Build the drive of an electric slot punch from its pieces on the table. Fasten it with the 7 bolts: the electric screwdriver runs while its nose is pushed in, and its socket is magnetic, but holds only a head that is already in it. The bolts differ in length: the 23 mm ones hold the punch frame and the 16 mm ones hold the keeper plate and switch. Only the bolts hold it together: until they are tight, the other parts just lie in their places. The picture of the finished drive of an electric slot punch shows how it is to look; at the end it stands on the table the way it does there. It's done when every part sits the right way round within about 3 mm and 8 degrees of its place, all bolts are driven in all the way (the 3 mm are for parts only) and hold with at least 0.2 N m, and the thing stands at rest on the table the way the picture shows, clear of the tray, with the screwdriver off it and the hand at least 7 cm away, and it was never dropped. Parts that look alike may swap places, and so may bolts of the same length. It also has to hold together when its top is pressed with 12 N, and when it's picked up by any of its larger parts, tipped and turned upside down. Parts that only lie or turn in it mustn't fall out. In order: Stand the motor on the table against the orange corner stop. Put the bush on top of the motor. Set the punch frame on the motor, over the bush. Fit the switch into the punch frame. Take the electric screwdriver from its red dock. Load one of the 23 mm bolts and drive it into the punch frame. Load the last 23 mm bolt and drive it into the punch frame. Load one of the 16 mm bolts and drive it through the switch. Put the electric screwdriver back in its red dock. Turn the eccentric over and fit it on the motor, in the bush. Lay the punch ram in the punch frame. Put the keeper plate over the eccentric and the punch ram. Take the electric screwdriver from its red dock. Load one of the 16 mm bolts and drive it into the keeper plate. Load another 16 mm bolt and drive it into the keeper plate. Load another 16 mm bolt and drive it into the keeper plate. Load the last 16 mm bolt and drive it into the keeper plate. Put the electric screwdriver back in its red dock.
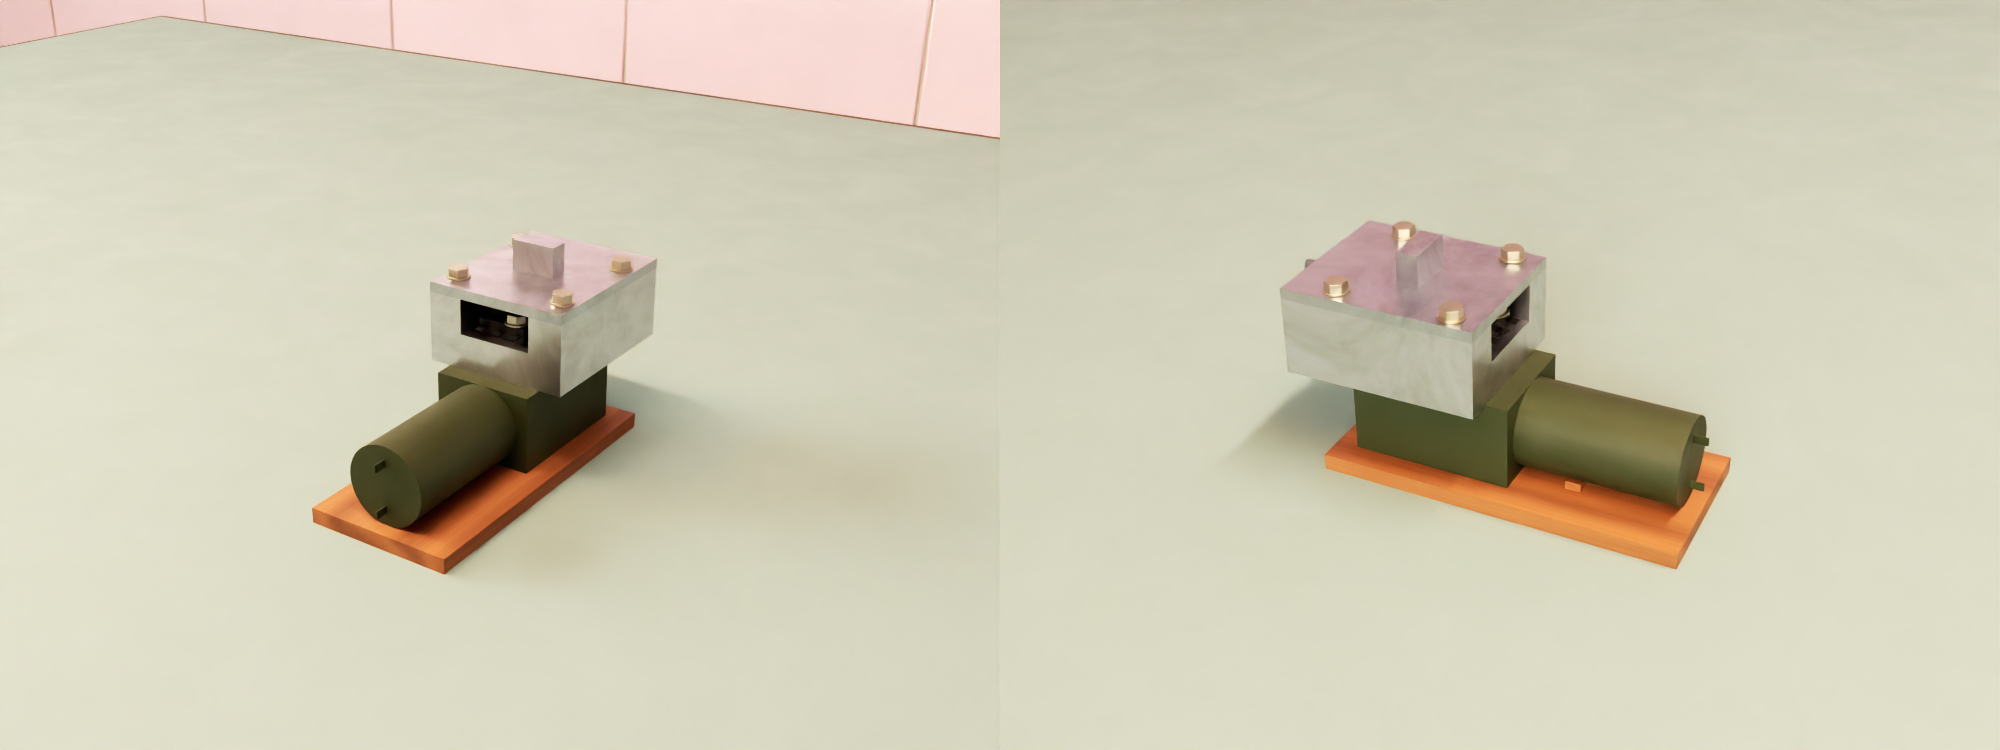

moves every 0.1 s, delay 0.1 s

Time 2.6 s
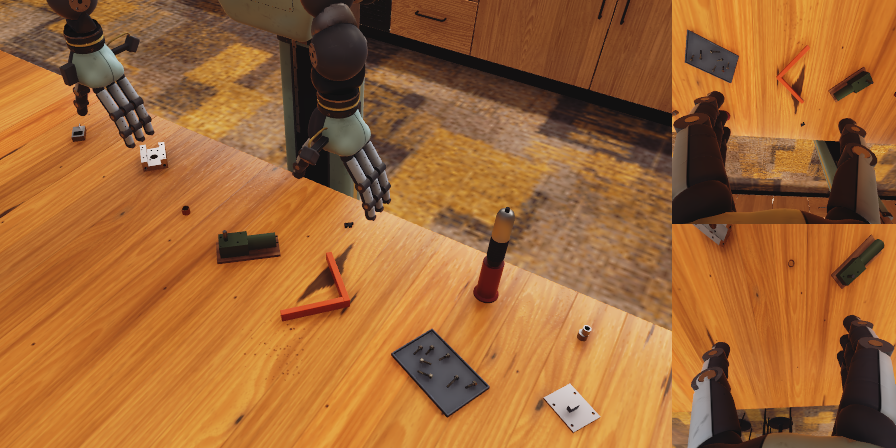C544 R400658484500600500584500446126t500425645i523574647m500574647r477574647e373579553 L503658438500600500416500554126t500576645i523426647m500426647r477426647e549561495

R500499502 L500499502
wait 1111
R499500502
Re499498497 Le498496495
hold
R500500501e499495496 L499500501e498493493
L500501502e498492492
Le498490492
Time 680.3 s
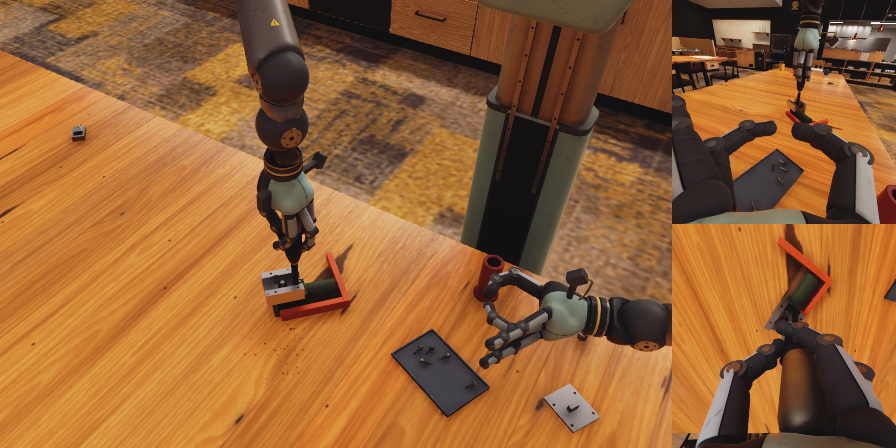C544 R480686439497600504580505441025t500494644i523500646m500537645r477500645e466571494 L559684403402500522522500598015t500517629i523397629m500485631r477398630e658652447

hold
R501503501
hold
R501503502
hold
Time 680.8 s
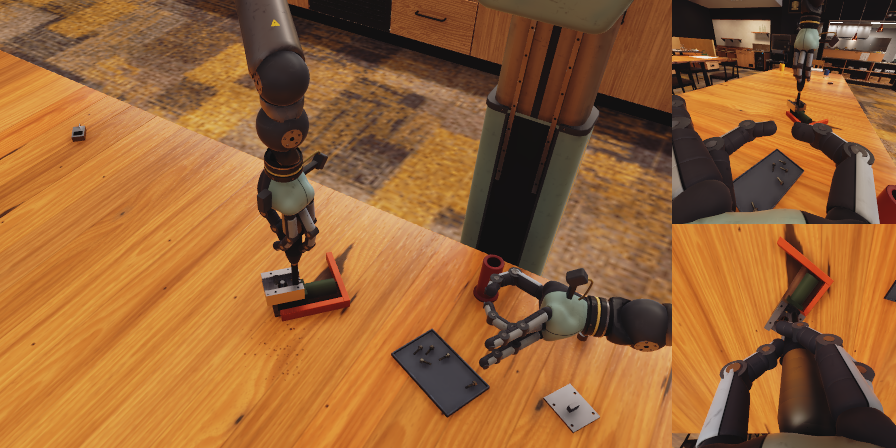C544 R480686439497600504580505441025t500494644i523500646m500537645r477500645e466571494 L559684403402500522522500598015t500517629i523397629m500485631r477398630e658652447

R500503501
R500503501
hold
hold
hold
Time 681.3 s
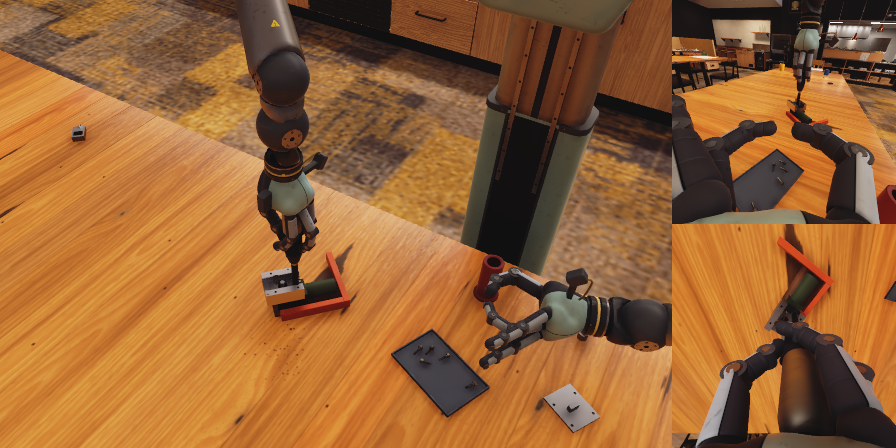C544 R480686439497600504580505441025t500494644i523500646m500537645r477500645e466571494 L559684403402500522522500598015t500517629i523397629m500485631r477398630e658652447

hold
R500503501
hold
hold
R501503502i500500501
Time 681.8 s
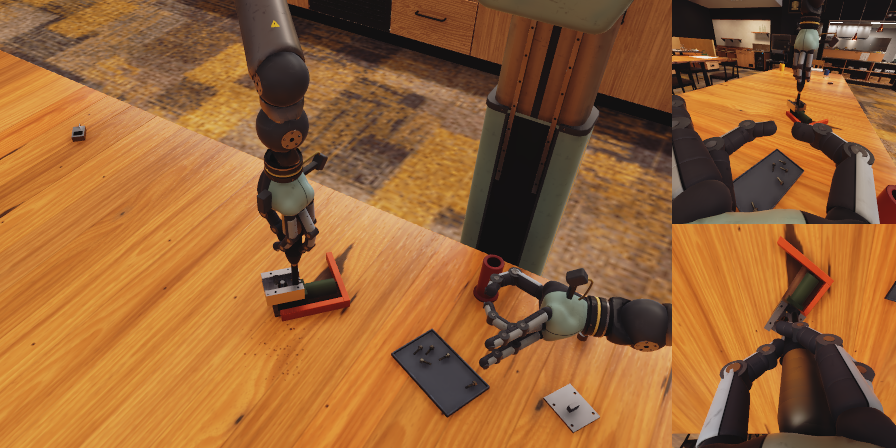C544 R480686439497600504580505441025t500494644i523500646m500537645r477500645e466571494 L559684403402500522522500598015t500517629i523397629m500485631r477398630e658652447

hold
R500503501
Rr500499500
Ri500500499
R501504502i500499499
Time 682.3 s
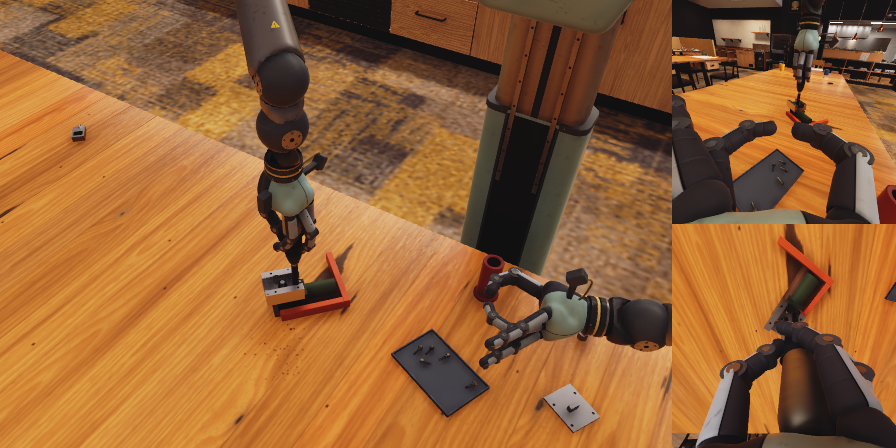C544 R480687439497600504581505441025t500494644i523501647m500537645r477500645e466571494 L559684403402500522522500598015t500517629i523397629m500485631r477398630e658652447

hold
R500503501
hold
hold
hold
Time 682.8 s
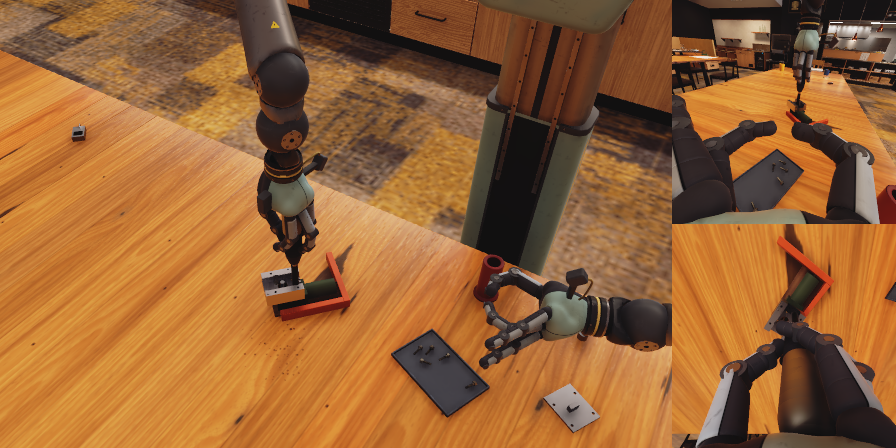C544 R480687439497600504580505441025t500494644i523501646m500537645r477500646e466572494 L559684403402500522522500598015t500517629i523397629m500485631r477398630e658652447

R500504502
hold
hold
R500504501
hold
hold
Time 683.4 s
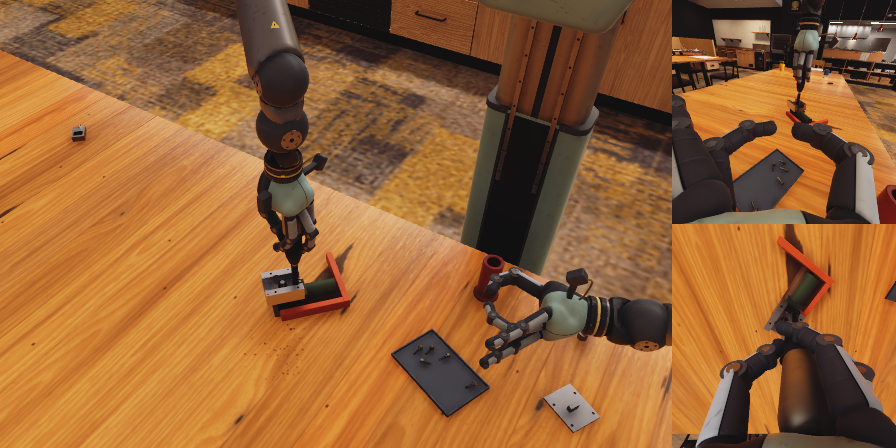C544 R480687439497600504580505441025t500494644i523501646m500537645r477500646e466572494 L559684403402500522522500598015t500517629i523397629m500485631r477398630e658652447

hold
R501504501
hold
hold
hold
hold
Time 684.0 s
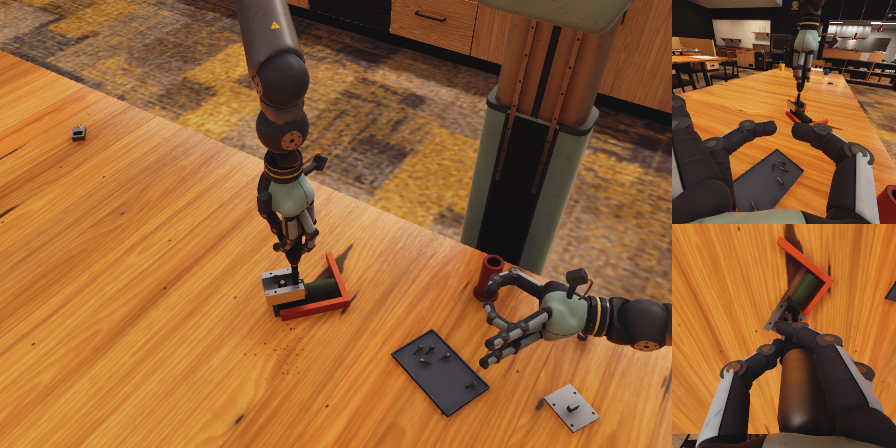C544 R480687439497600504580505441025t500494644i523501646m500537645r477500646e466572494 L559684403402500522522500598015t500517629i523397629m500485631r477398630e658652447

hold
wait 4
R501492502
R501470502
R501464501
R501476501
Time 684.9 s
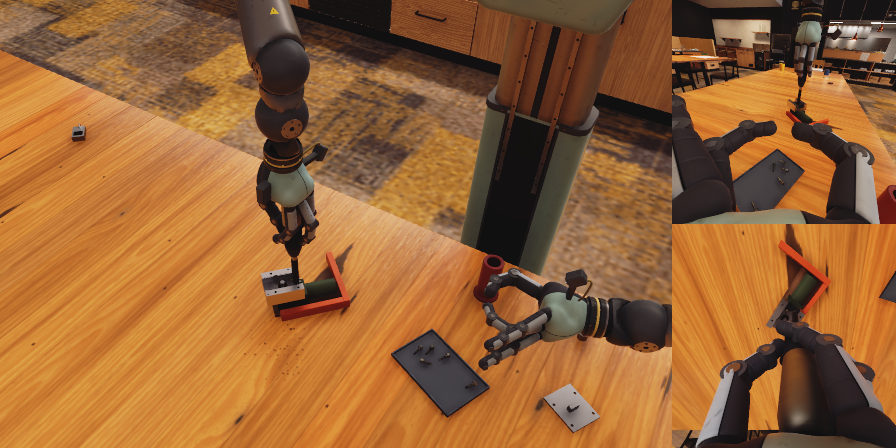C544 R480678439497600504580505441025t500494644i523501646m500537645r477500646e465567497 L559684402402500522522500598015t500517629i523397629m500485631r477398630e658652447

hold
hold
hold
hold
hold
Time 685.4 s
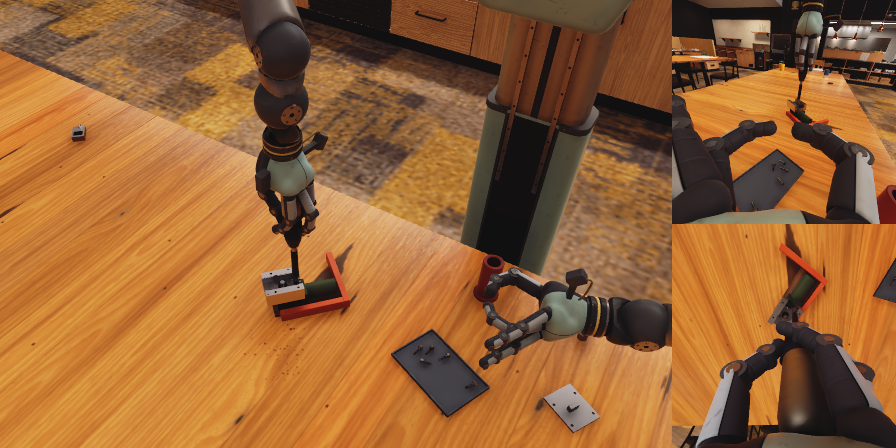C544 R481676439497600504580505441025t500494644i523501646m500537645r477500646e464566497 L559684403402500522522500598015t500517629i523397629m500485631r477398630e658652447

hold
hold
hold
hold
hold
hold
hold
hold
hold
hold
hold
hold
hold
hold
hold
hold
hold
hold
hold
hold
hold
hold
hold
hold
hold
hold
hold
hold
hold
hold
hold
hold
hold
hold
hold
hold
hold
hold
hold
hold
hold
hold
hold
hold
hold
Ri500500501
hold
Ri500499500
hold
hold
Ri500499499
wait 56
L500500501499501500500
L500501501497503500500e500495486
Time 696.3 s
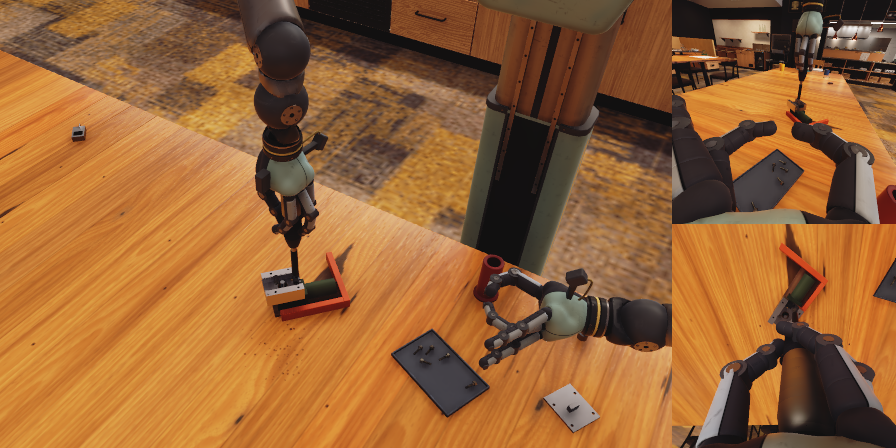C544 R481676440497600504580505441025t500494644i523501646m500537645r477500646e464566497 L559684403403501523523500597015t500517629i523397629m500485631r477398630e658652446

L499503501493507500500e501489474
L498505501490510500500e499484463
L497507500486514500500e493478452
L497509500482517500500e485472445
L498510500481518500500e479467446
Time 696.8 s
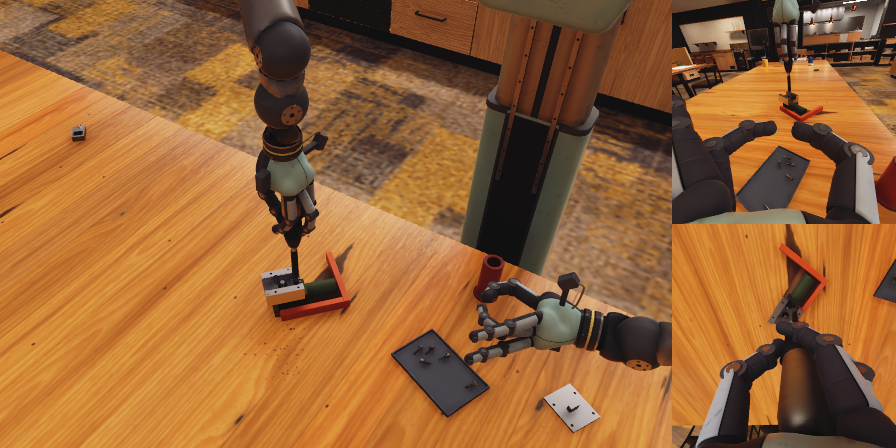C544 R481676439496600504580505441025t500494644i523501646m500537645r477500646e464566497 L557688403410507543543521588015t500517629i523397629m500485631r477398630e656642426

L498510501481518500500
L498511502481518500500
L497510503481518500500e460470467
L496509502481519499500e466468471
L496510503480520499500e469469476
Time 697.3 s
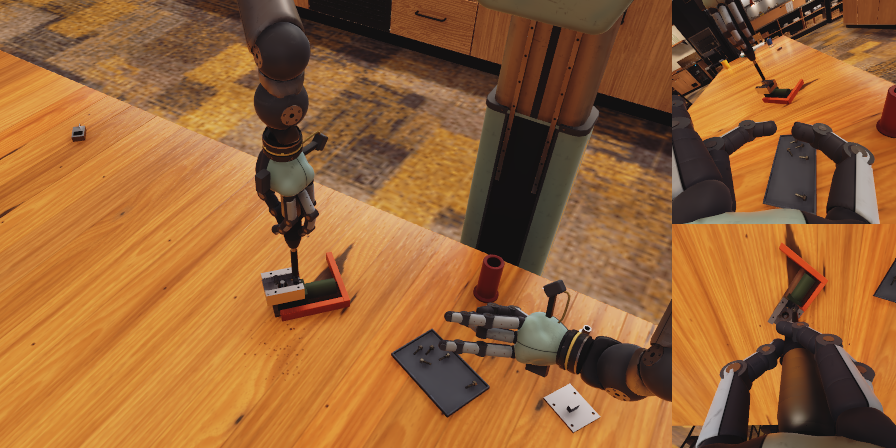C544 R481676439496600504580505441025t500494644i523501646m500537645r477500646e464566497 L556695403428526565568548556015t500517629i523397629m500485631r477398630e639625405

L497511503480520499500
L498511503479520500500
L497511504479519500500
L496511505479519500500
L496510505480520499500
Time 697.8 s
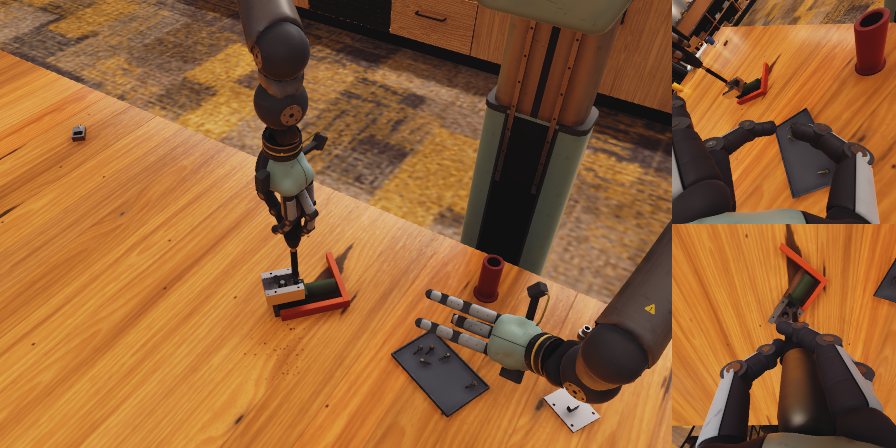C544 R481676439497600504580505441025t500494644i523501646m500537645r477500646e464566497 L554702404454553571579561506015t500517629i523397629m500485631r477398630e626615399

L497510504480519499500
Ri500499499 L496511504479520500500
L498511504480519500500
L497510504480519500500
L497510504480519500500
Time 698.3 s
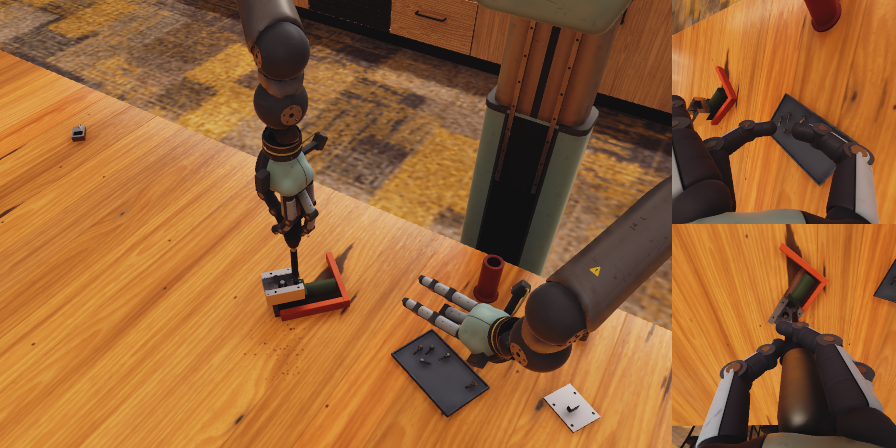C544 R480676439497600504580505441025t500494644i523500646m500537645r477500646e464566497 L553709405479578558572553455015t500517629i523397629m500485631r477398630e620609397

Rr500499499 L497511504480519500500
L497511504479520500500
L497511504479520501500
L496510504480519501500
L497511504481518500500
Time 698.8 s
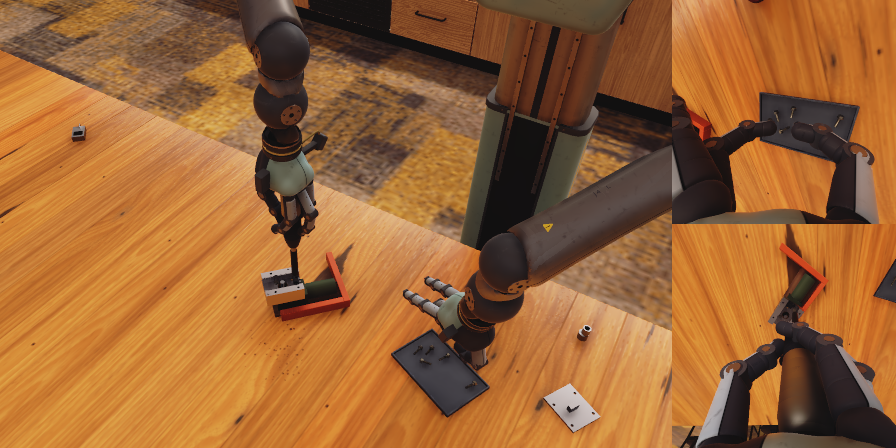C544 R480676440497600504580505441025t500494644i523500646m500537645r477500645e464566497 L551716406495595529547528416015t500517629i523397629m500485631r477398630e615605397

L498513504483516500500
L499513504485514501500
L499511504489510501500e488500506
L500510502493506500500
L500507501496503500500
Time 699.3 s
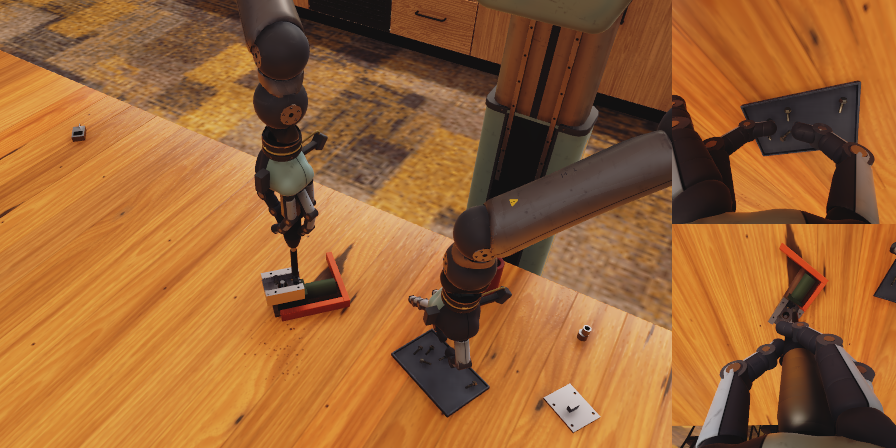C544 R480676440497600504580505441025t500494644i523500646m500537645r477500645e464565497 L549723407499600506526506404015t500517629i523397629m500485631r477398630e609605400

L501505501
hold
Rr500500501
L502499501
hold
Rr500499499
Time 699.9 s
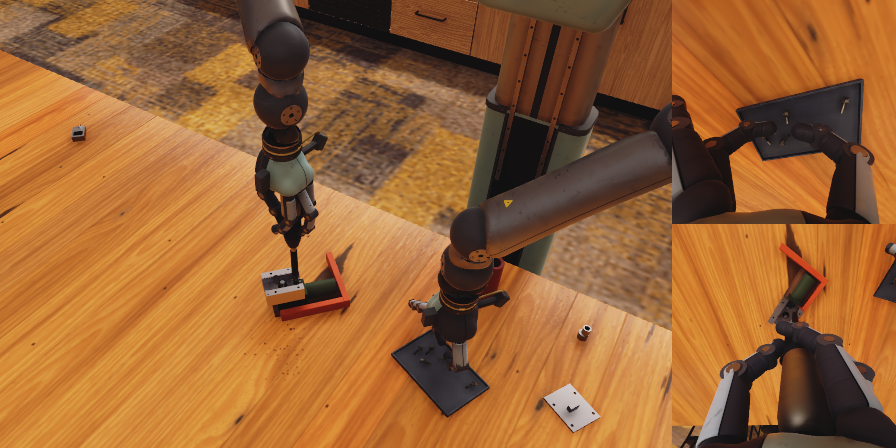C544 R480676440497600504580505441025t500494644i523501647m500537645r477500645e464566497 L549725407499600505525505403015t500517629i523397629m500485631r477398630e609606400

hold
hold
hold
hold
hold
hold
Ri500500501
hold
hold
Ri500499499
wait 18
Rr500500501
hold
Lt500499500m500501500
Rr500499499 L501501500
L501504500t500498500m500502500
L501505500t500498499i500501501m500503498
L500506500t500496498i500505504m500506497r500502502
L500505500t500499500i500500499m500501500r500500499
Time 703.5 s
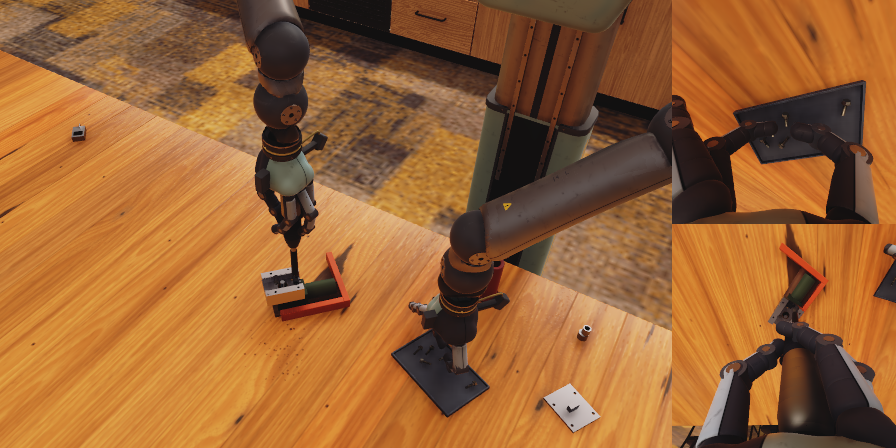C544 R480676440497600504580505441025t500494644i523501646m500537645r477500645e464566497 L549727407499600505525505403011t500516629i523398629m500487630r477398630e608608402

L500503501i500499499m500499501
Lt500501501r500498498
Lr500496496
Lr500496496
hold
Lr500496496
Lr500496496
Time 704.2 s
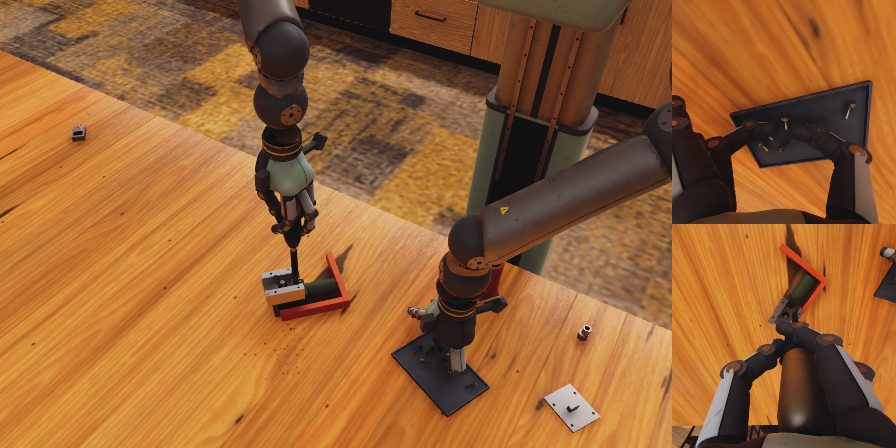C544 R480676440497600504580505441025t500494644i523501646m500537645r477500645e464566497 L549728407499600505525505403010t500515629i523397629m500487631r477401632e607608402

Lr500496496
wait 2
L502500500
L502501500
L502502500
L502502500
L502502501
L502502501
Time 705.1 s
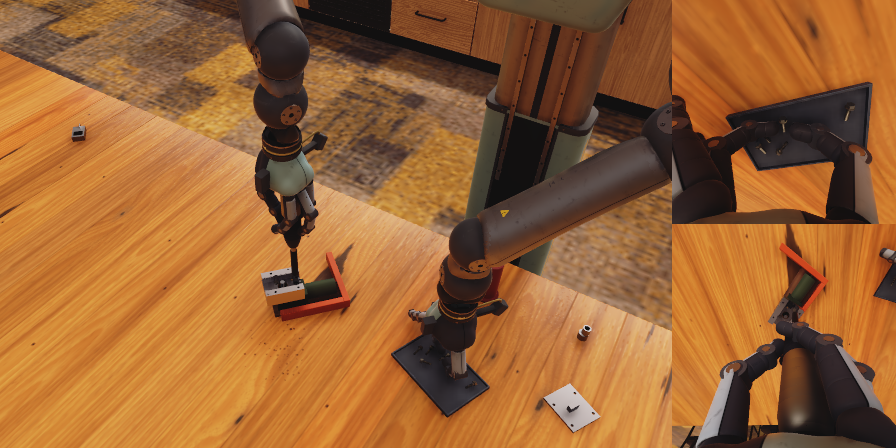C544 R480676440497600504580505441025t500494644i523501646m500537645r477500645e464566497 L549729406499600505525505403010t500515629i523397629m500487631r477401632e607609402

L502502501
L501499501
Ri500500501
hold
hold
Ri500499499
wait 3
Lt500501501
hold
L502499501t500498500m500503500r500496497
Lt500495500m500505500
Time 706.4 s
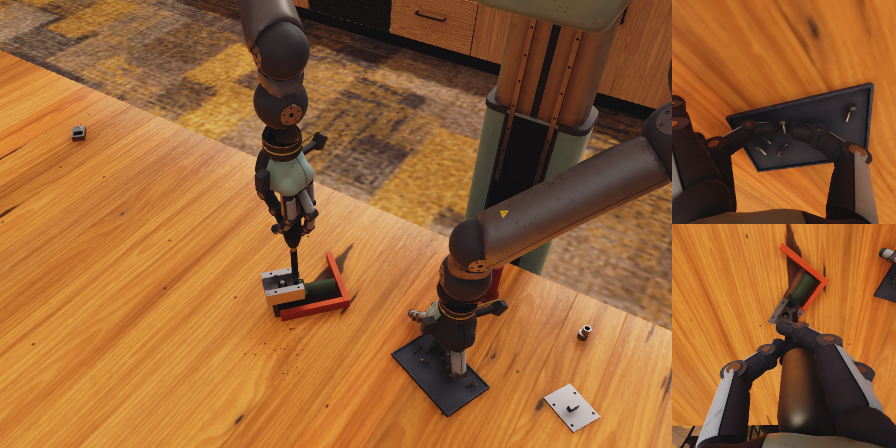C544 R480676440497600504580505441025t500494644i523501646m500537645r477500645e464566497 L549729406499600505525505403010t500515629i523397629m500487631r477401632e607609403

hold
Lt500496500m500505500
Lt500496500m500505500
Lt500496500
Lt500501500m500501500
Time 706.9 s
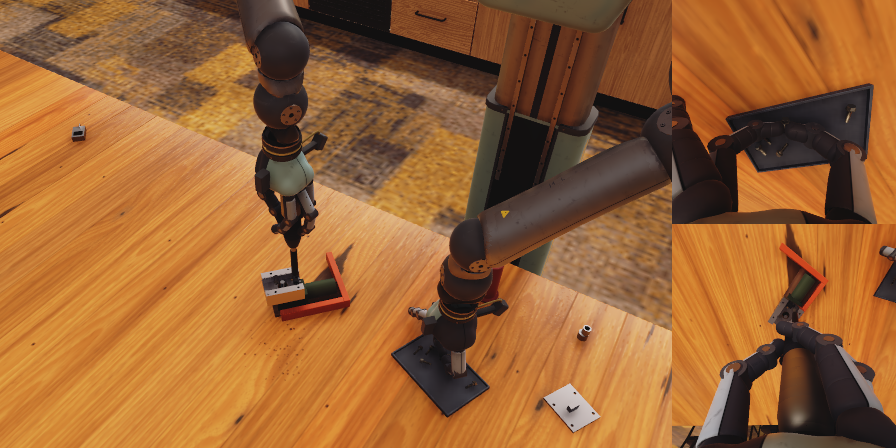C544 R480676440497600504580505441025t500494644i523501646m500537645r477500645e464566497 L549729406499600505525505403000t500510629i523397629m500493631r477397629e608609402

Lt500498498i500502502m500505496r500502501
Li500504504r500503503
Lt500497498i500505504m500506497r500505504
Lt500496498r500505504
Lm500507497r500504503
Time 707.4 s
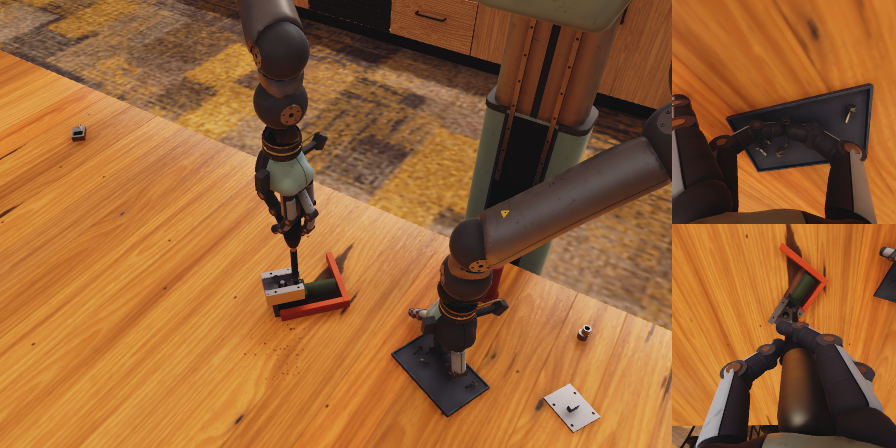C544 R480676440497600504580505441025t500494644i523501646m500537645r477500645e464566497 L549729406499600505525505403000t500510629i523402633m500494630r477402633e608609402

Lt500495497i500504503r500504503
L501500500i500504503m500508496r500504503
Lt500494496i500505504m500509495r500504503
L501499501i500504503r500504503
L501497501t500493496i500505503m500510494r500504503
L501494500i500505503m500511493r500505503
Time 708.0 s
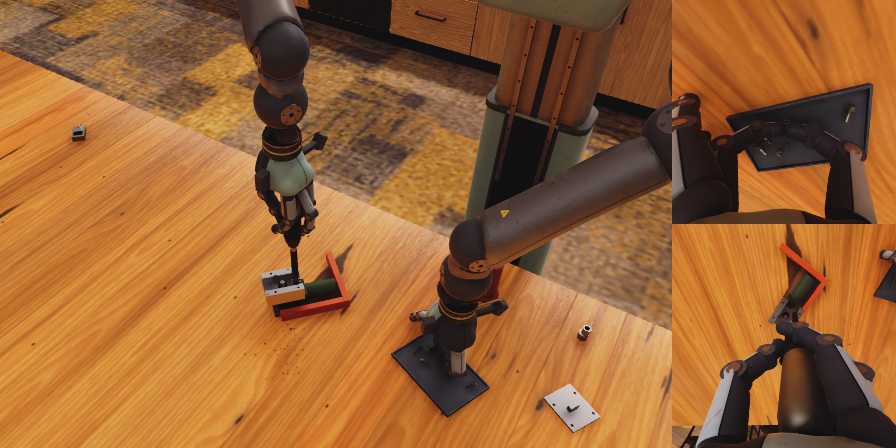C544 R480676440497600504580505441025t500494644i523501646m500537645r477500645e464566497 L549729407499600505525505403000t500510629i523408637m500494630r477408637e608609402

L501489500i500506504m500512493r500505503
L501485500i500507504m500511494r500506503
L501484501t500494496i500507504m500510494r500507504
L501486501i500506503m500509494r500507504
Li500505503r500507503
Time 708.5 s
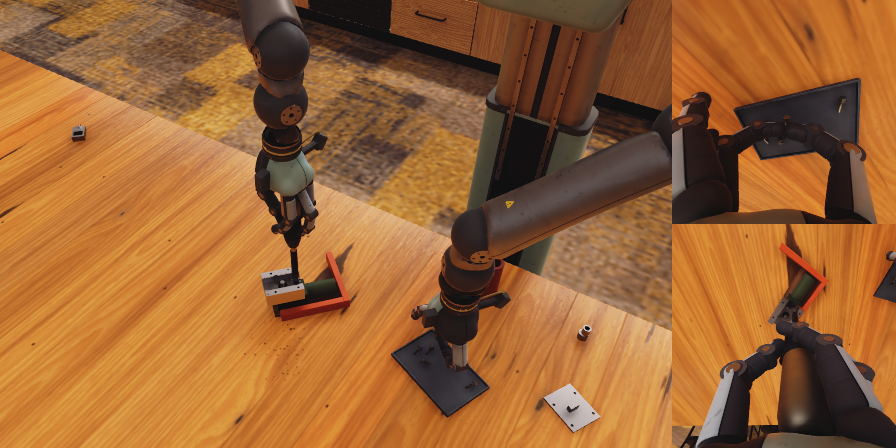C544 R480676440497600504580505441025t500494644i523501646m500537645r477500645e464566497 L549723407499600505525505403000t500510629i523417643m500495631r477416642e610605399

Li500504502
Lt500495497m500508495r500503501
hold
Li500501500
Li500501500
hold
Rr500500501
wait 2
Rr500499499
hold
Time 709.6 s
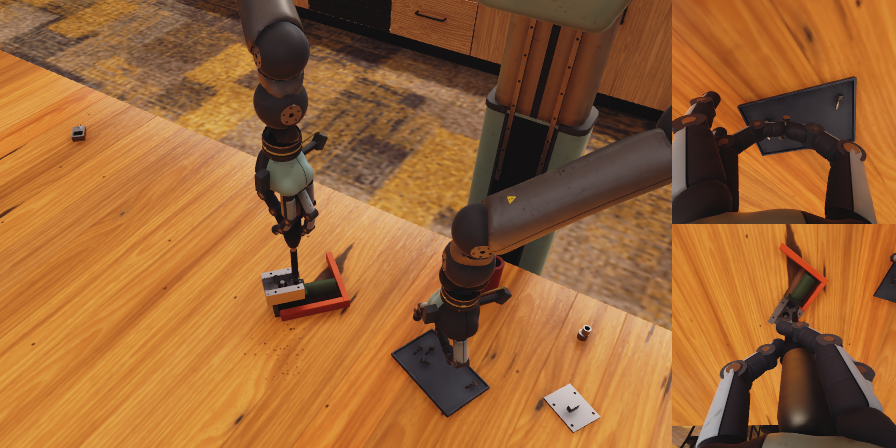C544 R480676440497600504580505441025t500494644i523501646m500537645r477500646e464566497 L549722406499600505525505403000t500510629i523422645m500495631r477422645e610605399

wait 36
R502498500 L501498500
R505496498 L500498499501498500500
R510493496i500501500 L500498496504495501500
R517490492500499500500 L499498493508491503500
R523487488 L499497489511487503500
R530483483500499500500m500475494 L498496486514483504500
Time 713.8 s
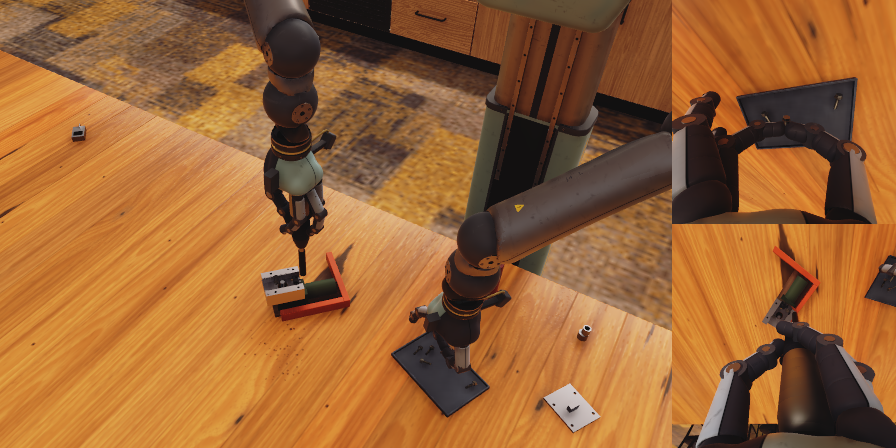C544 R487673436497600504581505441025t500494644i523501646m500537645r477500646e467564493 L548721403495599515537516409000t500510629i523422645m500495631r477422645e612606399

R536480479500499500500 L497496484517480504500
R539479478500498500500e521491472 L497495484518478504500
R538480478 L497495486518478504500
R539478477500499500500e525489471 L498495488519478503500e490509510
R538478478500499500500e529481472 L497494492519479503500
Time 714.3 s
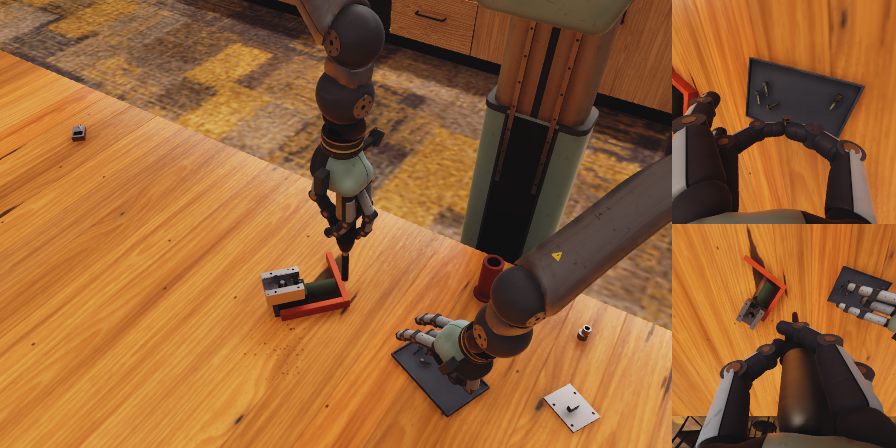C544 R507663423496600505582506443025t500494644i523501646m500537645r477500646e478559479 L546719395477588542567546441000t500510629i523422645m500495631r477422645e613611401

R537479480500498500500 L498495496519479503500
R535481482 L499496499520479502500
R531484484500499499500e524493481 L499495501520479501500
R524488487 L498494501520480501500
R516491492499499500500 L499495503521480501500
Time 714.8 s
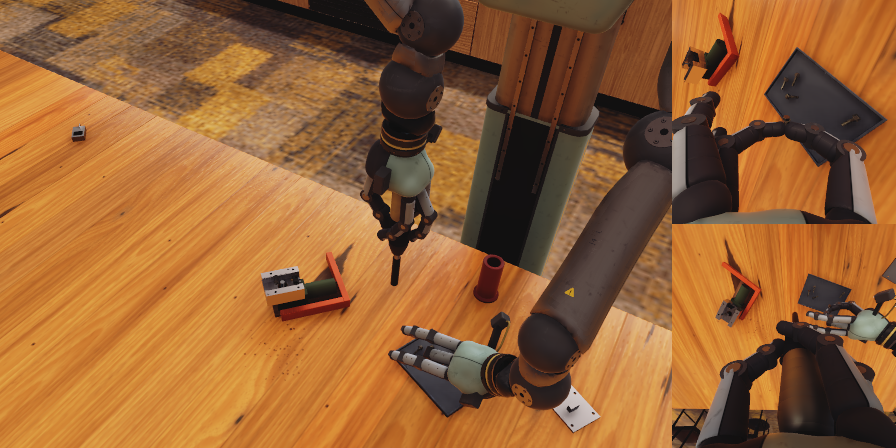C544 R524654413496600505584506446025t500494644i523501646m500537645r477500646e491553468 L544717393454567558579561492000t500510629i523422645m500495631r477422645e605617409

R510494496e511495494 L499495504521480501500e511516505
R505496499 L499495504521480501500
L500495503521480502500e517515503
L499494505522481502500e518514504
L499494506522481501500e520514504
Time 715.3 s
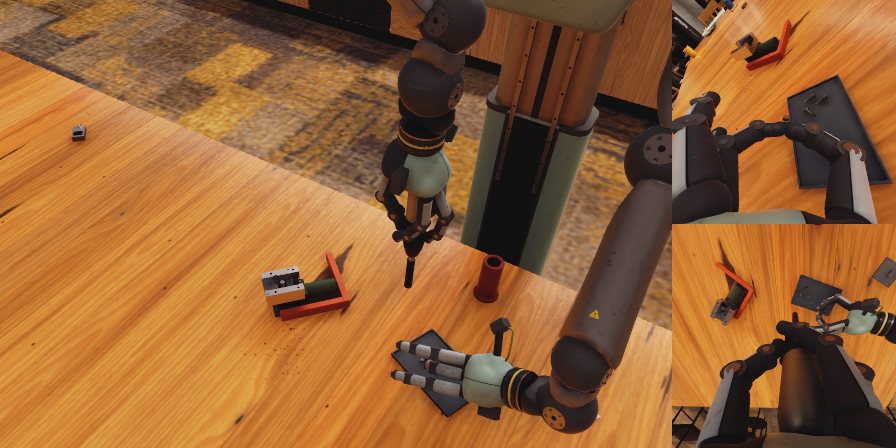C544 R527653412496600504584506446025t500494644i523501646m500537645r477500646e494551467 L542714394430542559571555545000t500510629i523422645m500495631r477422645e612625411

L499494509522481502500e520514504
L500494510522481502500
L500494514523482502500
L500493517522482503500e520517513
L500494520522483503500
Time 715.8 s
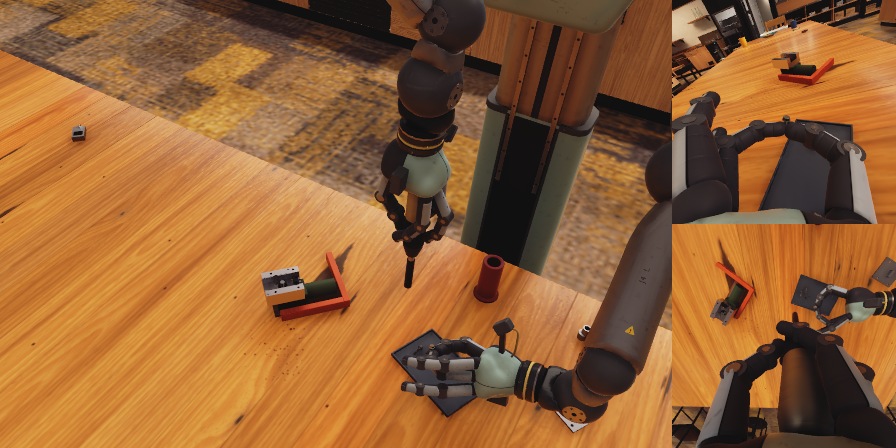C544 R527653412496600504584506446025t500494644i523501646m500537645r477500646e494551467 L541712399411517543546528584000t500510629i523422645m500495631r477422645e624633415

L500493520521484504500
L496493520518487504500e516522523
L493494517514489503500
L490494513509492502500
L490495510506495502500
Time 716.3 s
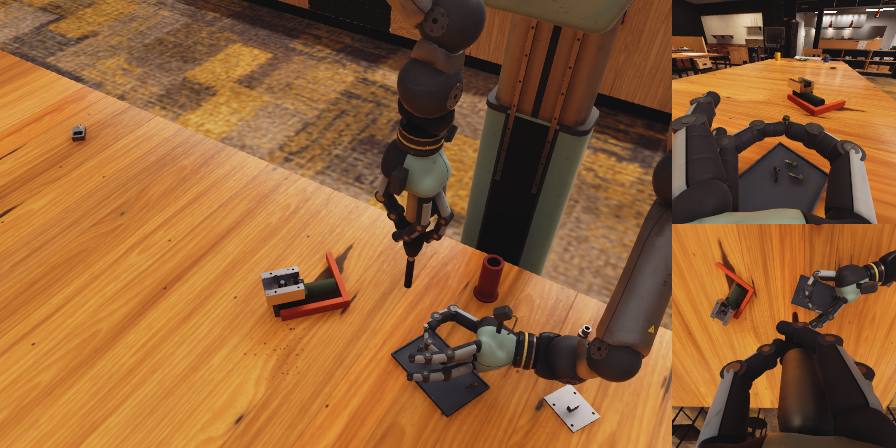C544 R527653412496600504584506446025t500494644i523501646m500537645r477500646e494552467 L538709408403502524524502597000t500510629i523422645m500495631r477422645e632644428

L491496506
L493498503
L497498501
hold
hold
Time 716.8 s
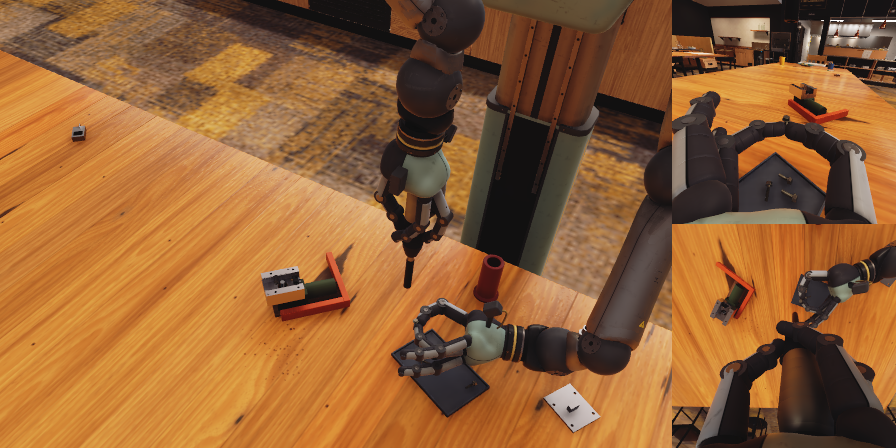C544 R527653412496600504584506446025t500494644i523501646m500537645r477500646e494552467 L535709409403500522522500597000t500510629i523422645m500495631r477422645e631645429

hold
hold
hold
Ri500500501
hold
hold
hold
Ri500499499
L500498502
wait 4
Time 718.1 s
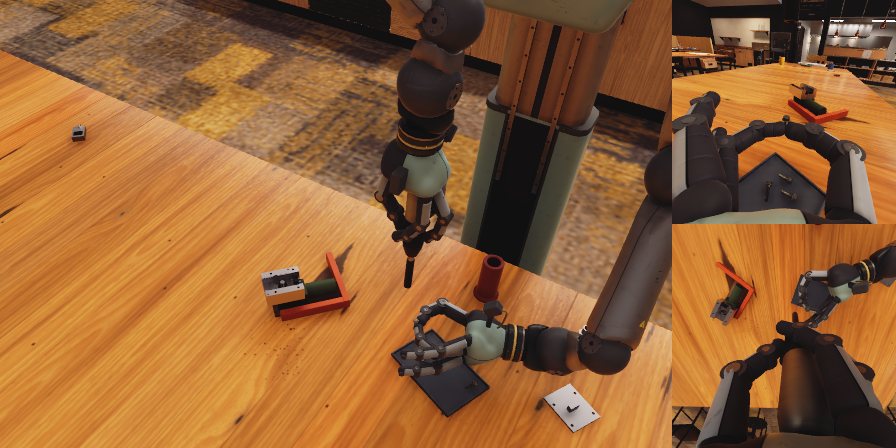C544 R527653412496600504584506446025t500494644i523501646m500537645r477500646e494552467 L535709409403500522522500597000t500510629i523422645m500495631r477422645e631645429

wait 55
R501502501500501500500
R502506500500502500500
R505514499500503500500
R507520498500505500500
R508524499500506500500
R508524499499505500500
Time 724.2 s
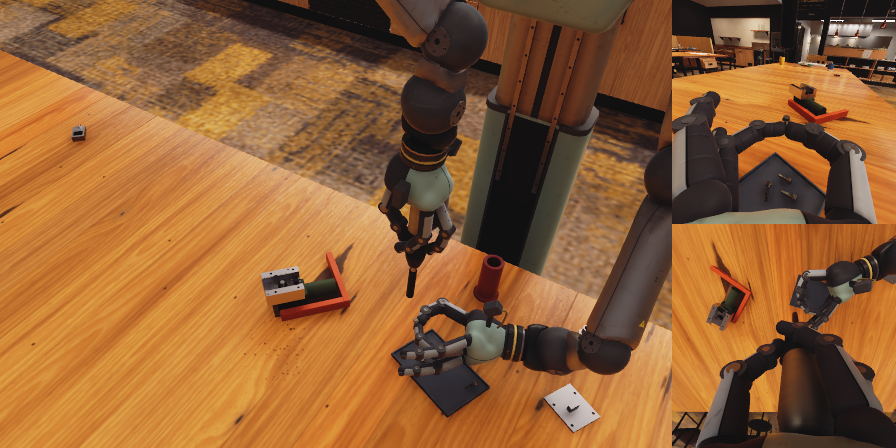C544 R529661411496600505580506441025t500494644i523501646m500537645r477500646e497559463 L535709409403500522522500597000t500510629i523422645m500495631r477422645e631645429

R506519500499504500500
R504512501499503500500
R502505501
hold
hold
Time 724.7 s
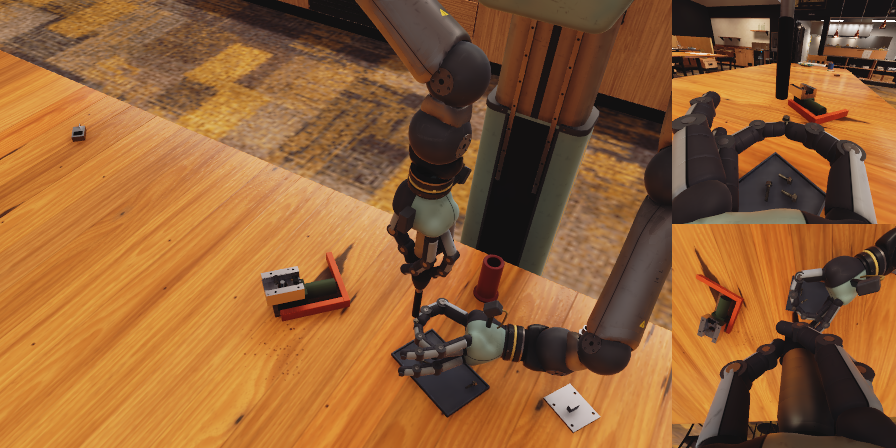C544 R532669410496600505577506437025t500494644i523501646m500537645r477500646e498564462 L535709409403500522522500597000t500510629i523422645m500495631r477422645e631645429

hold
hold
hold
R500498502500501500500
hold
hold
hold
hold
hold
hold
hold
hold
hold
hold
Rr500499499
hold
hold
hold
hold
hold
hold
hold
hold
hold
hold
hold
Rr500500501
hold
hold
Rr500499499
hold
hold
hold
hold
hold
hold
hold
hold
hold
hold
hold
hold
hold
hold
hold
hold
hold
hold
hold
Rr500500501
hold
hold
Rr500499499
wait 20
R501501502e503499498
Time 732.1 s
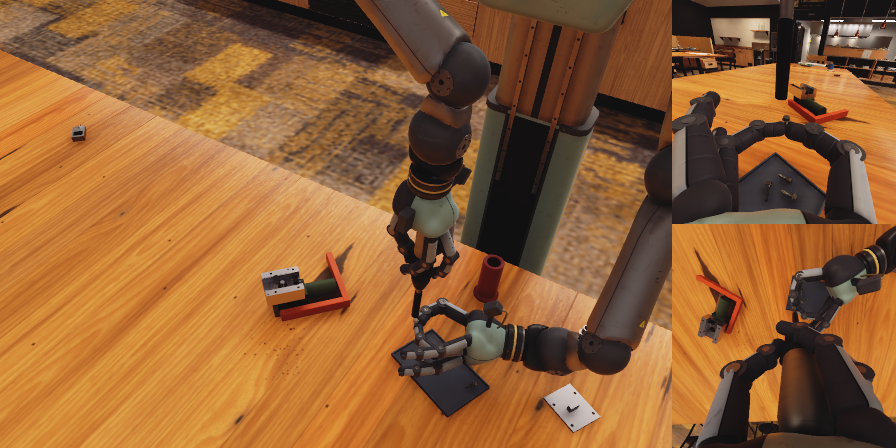C544 R532669410496600505577506436025t500494644i523501646m500537645r477500645e498564462 L535709409403500522522500597000t500510629i523422645m500495631r477422645e631645429

R502503503
R502506505
R502508506
R501506505
R501503503
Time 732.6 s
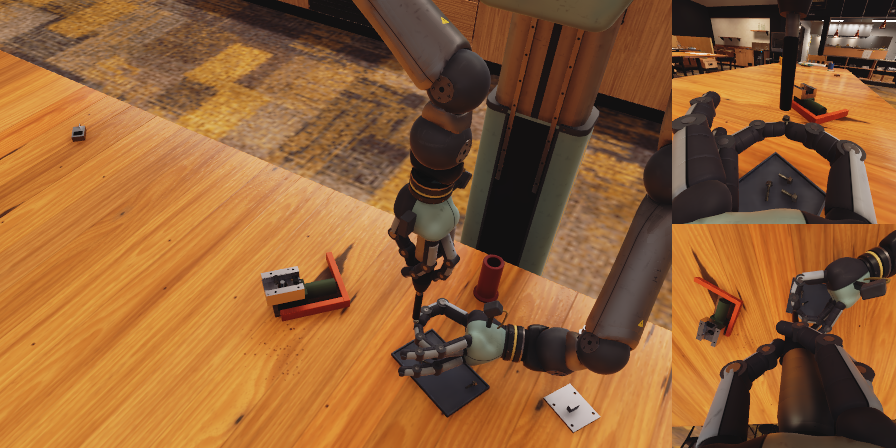C544 R533673411496600505577506436025t500494644i523501646m500537645r477500645e499565461 L535709409403500522522500597000t500510629i523422645m500495631r477422645e630644429

R500500502
hold
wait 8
R500499501
R500500501r500501500
R501501502
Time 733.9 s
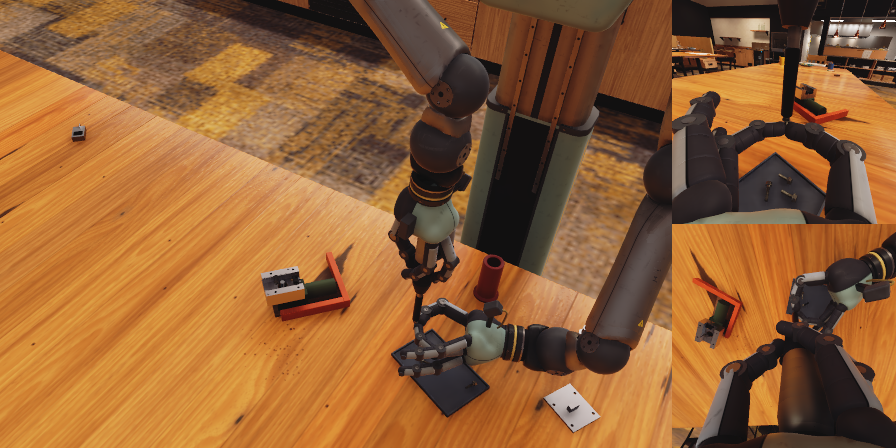C544 R533674412496600505577506436025t500494644i523501646m500537645r477500645e499566461 L535709409403500522522500597000t500510629i523422645m500495631r477422645e630644429

hold
R501499501m500476494
hold
R500499502
hold
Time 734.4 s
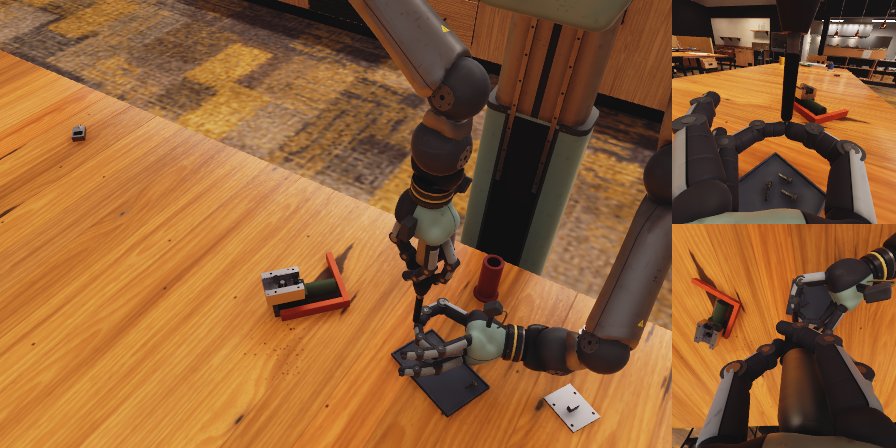C544 R533674412496600505577506436025t500494644i523501646m500537645r477500645e499566461 L535709409403500522522500597000t500509629i523422645m500495631r477422645e630644429

R499498502 L500498502
R499498501
R499498500
hold
R501498501
